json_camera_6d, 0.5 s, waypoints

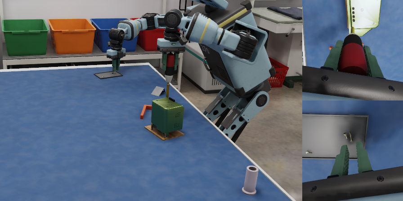R -211 -191 2518, -5 92 38, 69 -24 68, 16. L 78 -141 1783, -6 93 35, -95 5 -31, 37. Base. Camera 807, 5 -93 -37
{"right": {"position": [-0.211, -0.191, 2.518], "rotation": [-0.723, -0.296, 0.624, 0.689, -0.241, 0.684], "gripper": 0.016}, "left": {"position": [0.078, -0.141, 1.783], "rotation": [0.305, 0.354, -0.884, -0.951, 0.055, -0.306], "gripper": 0.037}, "base": [0.000, 0.000, 0.000]}

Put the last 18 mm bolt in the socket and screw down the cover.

{"right": {"position": [-0.212, -0.171, 2.525], "rotation": [-0.723, -0.296, 0.624, 0.689, -0.242, 0.684], "gripper": 0.012}, "left": {"position": [0.078, -0.137, 1.785], "rotation": [0.303, 0.366, -0.880, -0.952, 0.067, -0.300], "gripper": 0.000}, "base": [0.000, 0.000, 0.000]}
